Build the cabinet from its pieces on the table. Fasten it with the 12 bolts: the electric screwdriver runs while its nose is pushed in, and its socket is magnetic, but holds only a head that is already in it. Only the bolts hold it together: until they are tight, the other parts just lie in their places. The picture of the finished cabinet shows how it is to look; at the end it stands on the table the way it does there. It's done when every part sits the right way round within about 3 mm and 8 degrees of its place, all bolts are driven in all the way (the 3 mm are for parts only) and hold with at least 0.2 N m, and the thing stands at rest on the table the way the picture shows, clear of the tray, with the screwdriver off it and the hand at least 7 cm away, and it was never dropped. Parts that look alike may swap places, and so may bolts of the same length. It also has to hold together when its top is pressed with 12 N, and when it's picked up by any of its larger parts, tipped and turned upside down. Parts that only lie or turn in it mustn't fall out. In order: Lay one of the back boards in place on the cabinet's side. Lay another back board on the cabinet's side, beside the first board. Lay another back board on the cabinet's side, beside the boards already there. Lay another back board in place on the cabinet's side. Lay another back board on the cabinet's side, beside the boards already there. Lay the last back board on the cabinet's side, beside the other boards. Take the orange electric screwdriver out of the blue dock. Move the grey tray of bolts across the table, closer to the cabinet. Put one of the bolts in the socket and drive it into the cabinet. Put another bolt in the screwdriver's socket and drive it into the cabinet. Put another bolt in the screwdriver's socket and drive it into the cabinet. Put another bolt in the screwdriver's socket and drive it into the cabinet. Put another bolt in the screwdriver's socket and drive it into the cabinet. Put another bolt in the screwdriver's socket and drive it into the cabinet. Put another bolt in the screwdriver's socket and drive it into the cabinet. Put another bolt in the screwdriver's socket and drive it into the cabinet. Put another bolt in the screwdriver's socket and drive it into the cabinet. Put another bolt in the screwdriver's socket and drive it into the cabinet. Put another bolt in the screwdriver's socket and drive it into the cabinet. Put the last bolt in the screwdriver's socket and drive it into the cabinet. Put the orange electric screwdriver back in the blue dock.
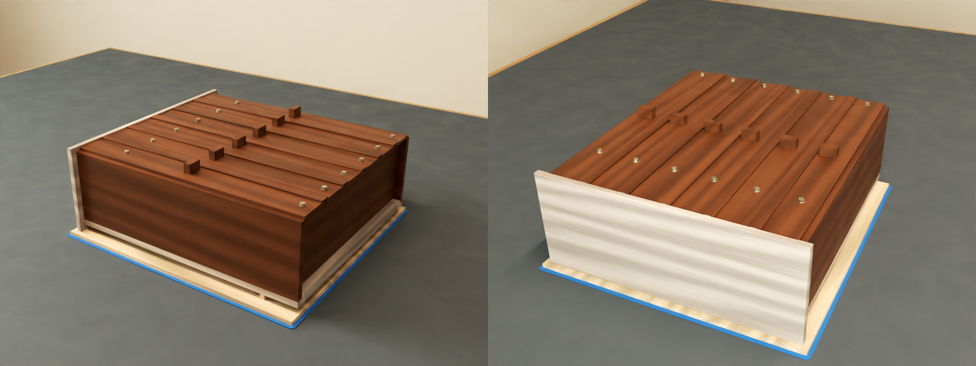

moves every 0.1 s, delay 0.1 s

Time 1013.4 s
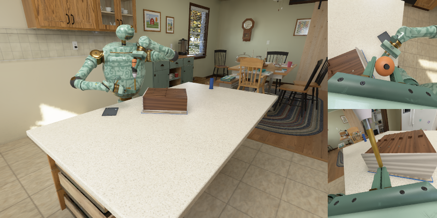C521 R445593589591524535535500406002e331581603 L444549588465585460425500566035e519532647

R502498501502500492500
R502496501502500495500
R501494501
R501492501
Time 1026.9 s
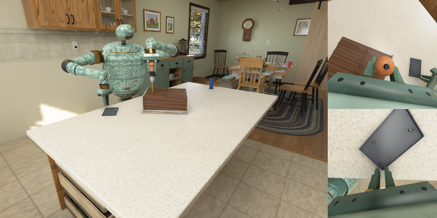C521 R394614571500600499459499409014e325545591 L479553568506585447400501490035e521523651

hold
hold
hold
L500505499
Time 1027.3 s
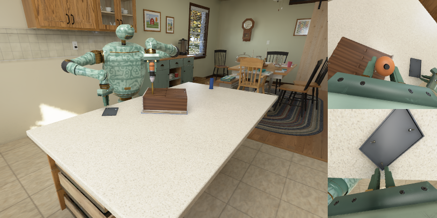C521 R394614571500600499459499409014e325545591 L479553568506585447400501490035e521524651

hold
hold
hold
R501501500500500500503 L500505500
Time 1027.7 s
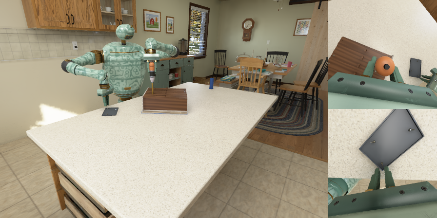C521 R394614571500600499459499409014e325545591 L479553568506585448401501489035e521523651

R503503498
R504506497501501500497
R505508497
R505508497500501500496
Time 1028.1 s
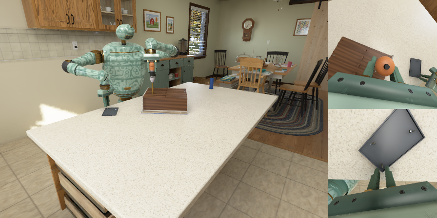C521 R395616570500600500458500409014e327547590 L479553568506585447400501490035e521524651

R504507498
R502506500
R500504500
R500503500
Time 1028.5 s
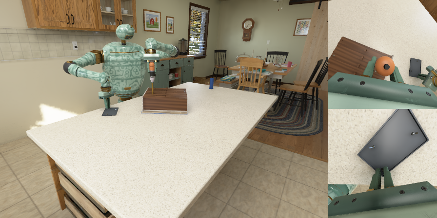C521 R396619569500600500458500409010e329548590 L479553568506585447400501490035e521524651

hold
R500501500500500500497
hold
hold
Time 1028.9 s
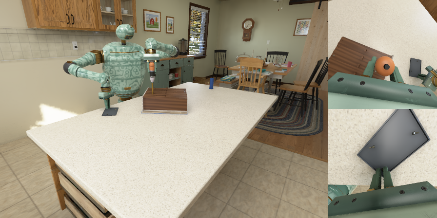C521 R396619570500600500458500409006e329548590 L479553568506585447400501490035e521524651

hold
R500500500
R500498500
R502495498
R506495495
R510497493
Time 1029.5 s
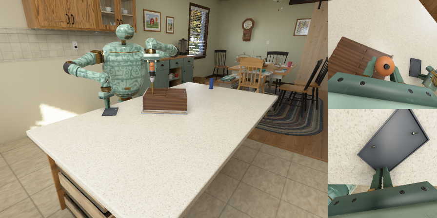C521 R397618569500600500458500409006e330548590 L479553568506585447400501490035e521524651

R508501494
R505504496
R502505499
R500503500
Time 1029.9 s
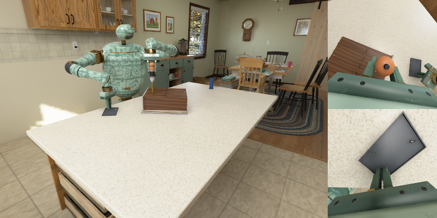C521 R399619567500600500458500409006e333548589 L479553568506585447400501490035e521524651

hold
R499501500500500500503
hold
R500500500
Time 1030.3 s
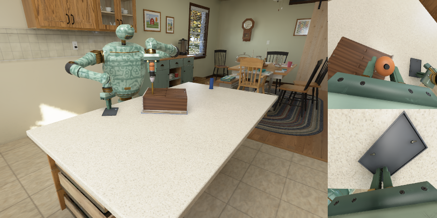C521 R399620567500600500458500409008e332549589 L479553568506585447400501490035e521524651

R500497500
R499493500
R497490501
R495489502
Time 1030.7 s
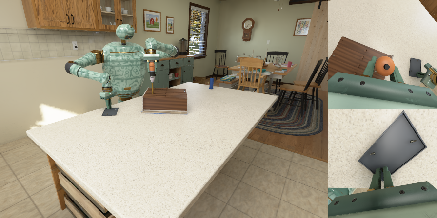C521 R399618567500600500458500409008e331547589 L479553568506585447400501490035e521524651

R495491502
R496493501
R498497501
hold
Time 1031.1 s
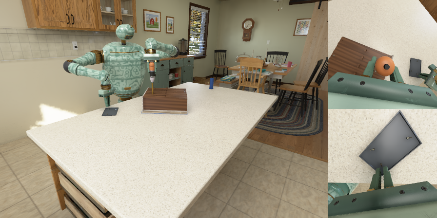C521 R397614568500600500458500409008e329546589 L479553568506585447400501490035e521524651

hold
hold
hold
hold
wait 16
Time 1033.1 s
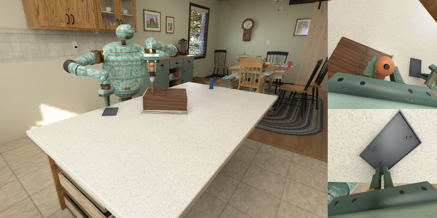C521 R397614568500600500458500409008e329546589 L479553568506585447400501490035e521524651

R500503500500499500500
R501507500
R501510500500498501500
R500511501
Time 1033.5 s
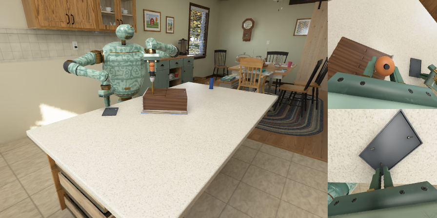C521 R397616568500600500459500409008e330547589 L479553568506585447400501490035e521524651

R500510501500499500500
R500507500
R499504499
R499503499
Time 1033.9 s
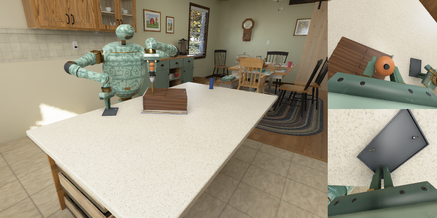C521 R397620568499600500460500408008e330549590 L479553568506585447400501490035e521524651

R500502500
hold
hold
R500501500500500500497
hold
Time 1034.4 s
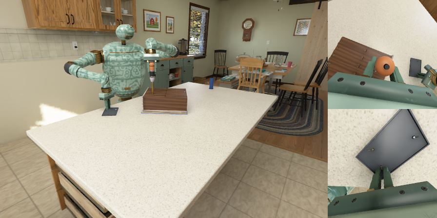C521 R397620568500600500460500408008e330549590 L479553568506585447400501490035e521524651

R500501500500500500497
hold
hold
R500501500500500500506
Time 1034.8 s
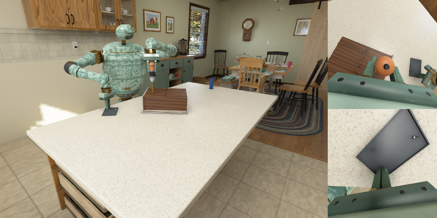C521 R397620568500600500460500408002e330549590 L479553568506585447400501490035e521524651

hold
hold
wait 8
R501500500 L500504500
R502496501501499499500 L500500500501503500500
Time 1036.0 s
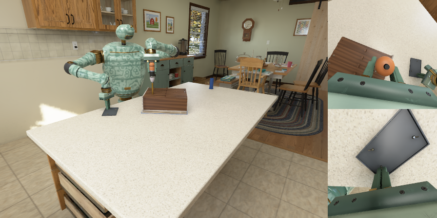C521 R397620568500600500460499408002e330549590 L479553568506585447400501490035e521524651

R505490502501498497500 L498493500501506500500
R513482506503494491500 L493486503500511501500
R523478512505489483500 L484481508500515501500
R535478519506484474500 L473479516500519501500
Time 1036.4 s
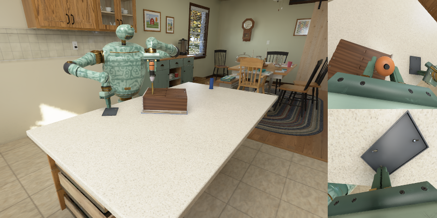C521 R401615569509600503467506406002e327548590 L478550568499585448400501502035e522523651

R543481523506482468500 L466487520500521500500
R548483523505481464500 L462494522500521500500
R549483523503481461500 L459498525500521500500
R550482524501482460500 L457499526500522500500
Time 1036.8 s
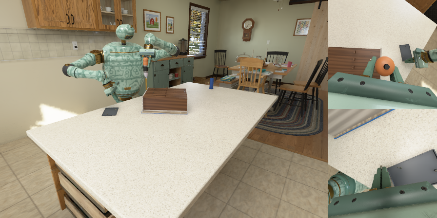C521 R420607578551584518500521402002e324558594 L463545577484585450405501532035e522523651

R549481523499485460500 L459501525500522500500
R545481521497488462500 L467505520500519500500
R536482517497491467500 L476508515500516500500
R523485511498495476500 L485508509500511501500
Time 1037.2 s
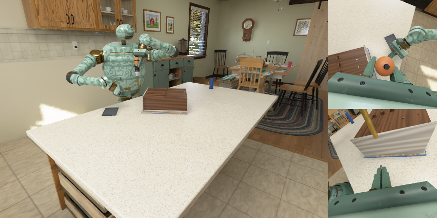C521 R440599587583547531531508405002e329573599 L447547587470585457419501559035e520526649

R512489506498498485500 L493506504500506501500
R505494503499499493500 L497503502500503500500
hold
hold
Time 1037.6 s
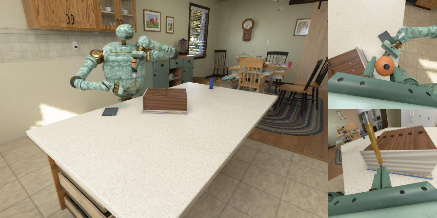C521 R445595589589532533535500406002e330578602 L444549588466585460425501566035e519528648

hold
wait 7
R501498501500500499504
R502496502
R502495501
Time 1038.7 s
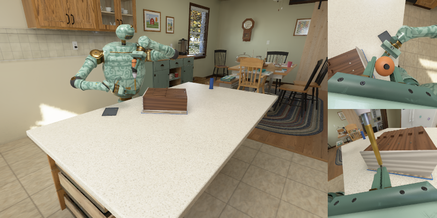C521 R445595589589531533535500406002e331578602 L444550588466585460425501566035e519528648

R501496501
R500498501
R499498500
R498499499
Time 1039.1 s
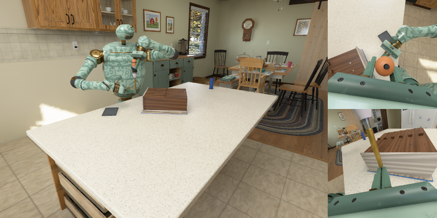C521 R445594590589531533535500406002e331578601 L444549588466585460425501566035e519528648

R498499499
R498499500
R498499501
hold
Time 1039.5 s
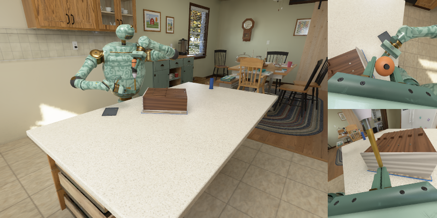C521 R445594589589531533535500406002e330577601 L444549588465585460425500566035e520528648

R500499499501500498500
R501499499502500495500
R502499501503500491500
R501499502504500490500
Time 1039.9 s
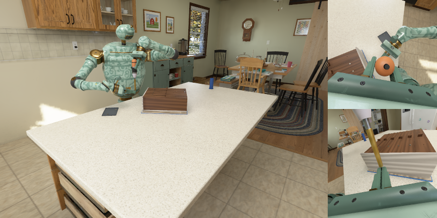C521 R445594589590526534535500406002e331581604 L444549588465585459425501566035e520528648

R501499502503500492500
R502498501502500495500
R502495501501500497500
R501493502
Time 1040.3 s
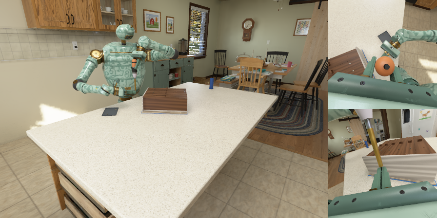C521 R446594589593515535535500406002e332584606 L444549588466585460425501566035e519528648

R501493502
R501494501
hold
hold
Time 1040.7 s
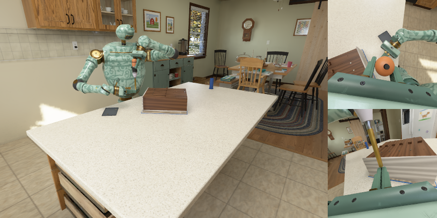C521 R446592590593515535535500406002e332584606 L444549588466585460424501566035e519527648

R500496501
R500497501
R499500500
R499502500
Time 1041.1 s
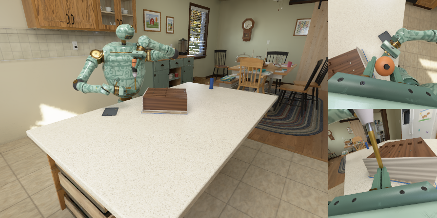C521 R446592590593514535535500406002e332584606 L444549588466585460424501566035e519527648

R499502500
hold
hold
hold
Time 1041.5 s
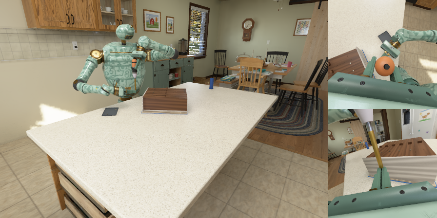C521 R446593589593514535535500406002e332584606 L444549588466585460425501566035e519528648

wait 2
R499500501 L500499501
R499501501
R500501500
R500501500
hold
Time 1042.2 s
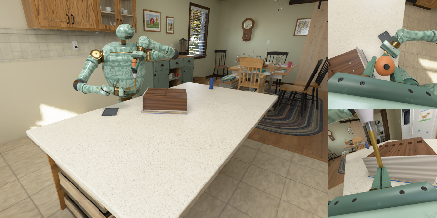C521 R446593589593514535535500406002e333585606 L444550588466585460425501566035e519528648

hold
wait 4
R500501501500500501514
R500501501500500501512
hold
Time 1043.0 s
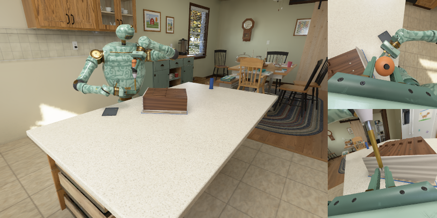C521 R446594589593514535535500406014e333585606 L444550588466585460425501566035e519528648

R498500500 L502496500500499500500
R495500498500500501500 L505492500500496500500
R490503496504501505500 L514488498499492500500
R486506493509503512500 L525485496498488499500
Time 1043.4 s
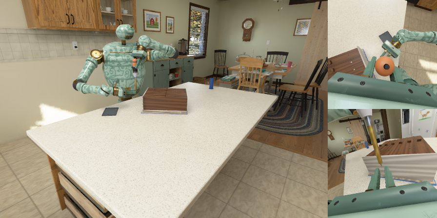C521 R444594588592516535535504406014e331584606 L447547587468585458421501561035e520526650

R484508491515506520500 L537486493498485499500
R484508489519509527500 L546490490498482499500
R484509488522512531500 L551494489498480499500
R483510487522515532500 L552496489498480498500
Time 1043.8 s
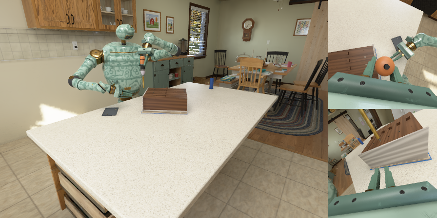C521 R437598584586540531514539409014e326573600 L466543583482584449408503538035e526523657

R482509488521518532500 L553498489498481498500
R481509487520520531500 L553499489498480498500
R482509487519523530500 L552500488499480498500
R481509487517525531500 L552499486499480498500
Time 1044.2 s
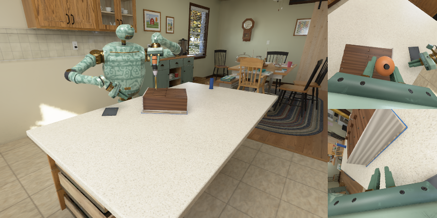C521 R429603578569568525466561429014e325560594 L489543577500583445401506509035e530522662

R481508487515527530500 L552498485498480498500
R481508486512529529500 L552498486498480497500
R481508486510531528500 L552498486499480497500
R482507486508532526500 L551498485499481497500
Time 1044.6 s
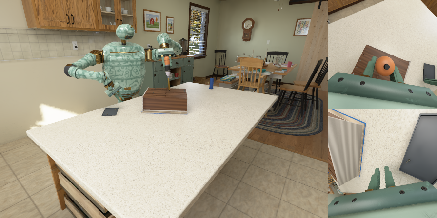C521 R421607572544588516419547466014e330551590 L512544570519582446403509480035e530522662

R483508487505534525500 L547499486499482498500
R484509490502534525500 L541501488499484498500
R487511493500533523500 L531504491499488498500
R492512497498531520500 L518507494499492498500
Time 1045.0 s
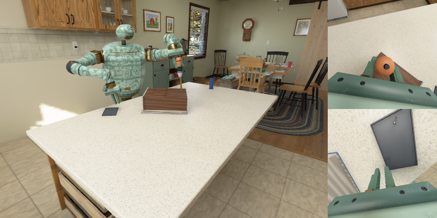C521 R414611567516599505402515514014e337546587 L530545564533581452410512458035e528522658

R495511499497524515500 L508507497
R497507501498515510500 L502505499
R499503501499508505500 L499502501500500500500
R500501501499503502500
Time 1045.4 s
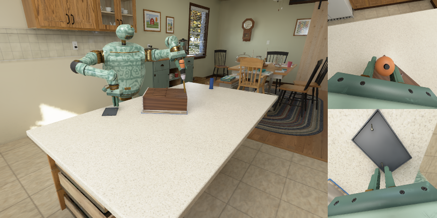C521 R413614566500600500408500539014e344546586 L532548563536580453412512454035e527524658

hold
hold
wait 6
L500499502
L500500503
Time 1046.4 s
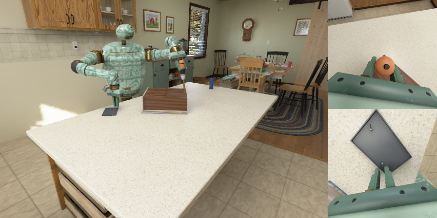C521 R413615566500600500408500540014e344546586 L532548563536581453412512454035e528524658

L500501503
L500502502
L500502501
L499502501
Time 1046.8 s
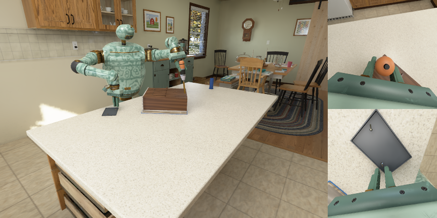C521 R413615566500600500408500540014e344546586 L533550564536580453412512454035e528525658

L498501501
L498501501
L498500501
hold
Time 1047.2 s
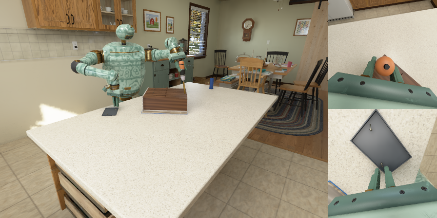C521 R413615566500600500408500540014e344546586 L532550564536580452412513454035e528525659

L501499501500500503500
L503498501500500504500
L505498500500500505500
L506499499500500506500
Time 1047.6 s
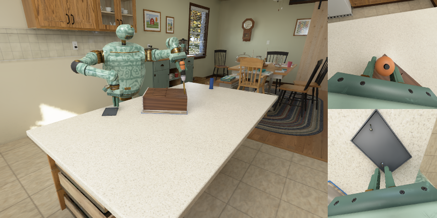C521 R413615566500600500408500540014e344546586 L534550564533582453412509454035e528525659

L507499500500500506500
L507500501500500506500
L507500501500500505500
L505500500500500504500
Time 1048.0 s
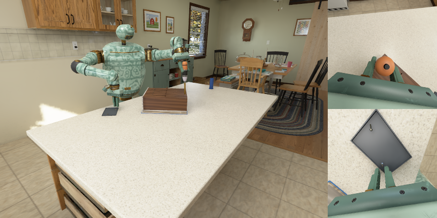C521 R413615566500600500408500540014e344546586 L537551564526585454411503455035e528526658

L503499500
L501500501
L500500501499500501500
hold
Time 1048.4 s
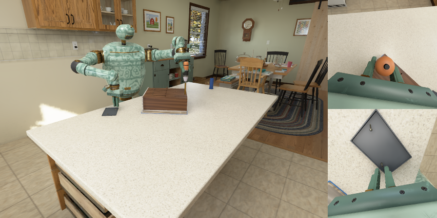C521 R413615567500600500408500540014e344546586 L538551564525585454411501454035e528526658

hold
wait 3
L499502500
L499503500
L500503500
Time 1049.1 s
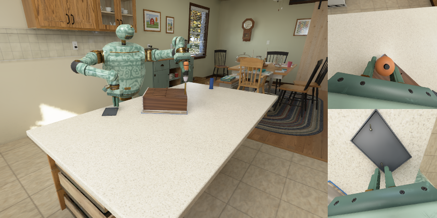C521 R413615567500600500408500540014e344546586 L538551564525585454411501455035e528526659

L500504500
hold
hold
L500504500
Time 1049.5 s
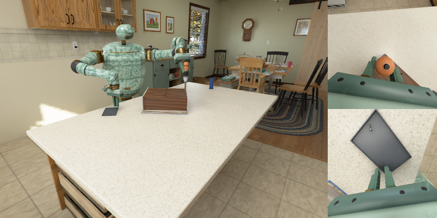C521 R413615567500600500408500540014e344546586 L538552564525585453411501454035e529526659

hold
L500504500
hold
L499505500
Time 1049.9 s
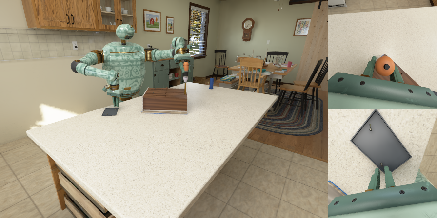C521 R413615567500600500408500540014e344546586 L538552564525585453411501454035e529526659

hold
hold
hold
hold
